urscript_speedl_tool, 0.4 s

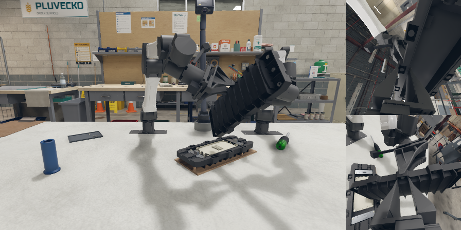R 171 38 582, 88 47 -2, 33 -65 -69, 27. L 202 47 590, -90 -25 -35, 5 73 -68, 23. Camera 312, 0 22 98, 100 0 0

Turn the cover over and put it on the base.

speedl(in_tool([0.000, -0.001, 0.001, 0.00, 0.00, 0.00]), a=5) # right
rq_move(198) # right
speedl(in_tool([0.001, 0.001, -0.001, 0.00, 0.00, 0.00]), a=5) # left
rq_move(118) # left
